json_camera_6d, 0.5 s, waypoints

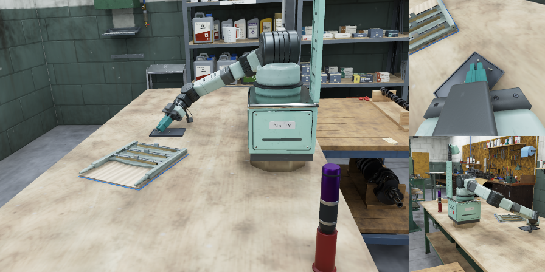R -194 -35 1637, -58 74 -34, -68 -21 70, 5. Camera 1284, -5 -94 -33
{"arm": {"position": [-0.194, -0.035, 1.637], "rotation": [-0.449, -0.637, -0.626, -0.677, -0.214, 0.704], "gripper": 0.005}}

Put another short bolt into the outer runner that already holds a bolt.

{"arm": {"position": [-0.194, -0.049, 1.630], "rotation": [-0.462, -0.623, -0.632, -0.678, -0.212, 0.704], "gripper": 0.000}}
